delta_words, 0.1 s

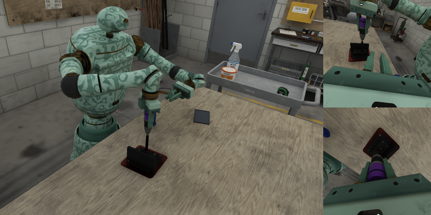R -7 581 866, 0 100 0, 42 0 -91, 35. L 89 570 1076, -72 21 -66, -67 0 74, 17. Base. Camera 784, 4 50 86, 100 -9 0

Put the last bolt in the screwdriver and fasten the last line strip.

R right 1 down 6 close 10 L right 0 B500500500
